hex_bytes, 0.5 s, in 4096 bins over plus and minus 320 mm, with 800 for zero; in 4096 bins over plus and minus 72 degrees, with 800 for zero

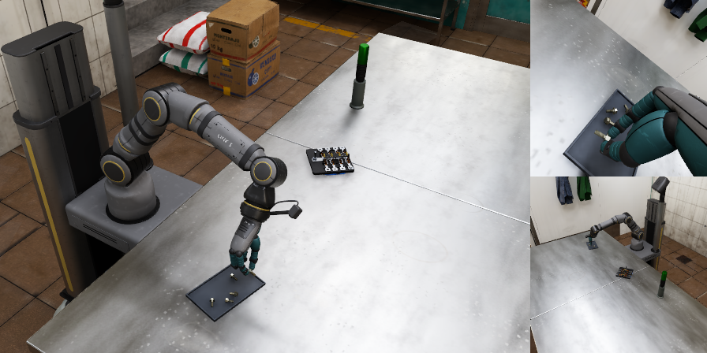R -27 899 841, 11 99 -6, -69 3 -73, 1, tips 13 29 104, 13 47 106, 6 37 60. Base. Camera 949, 1 61 79, 100 -1 0

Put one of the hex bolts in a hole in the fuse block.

8077FA7B7800800800FE5800800800800800800800800800800800800
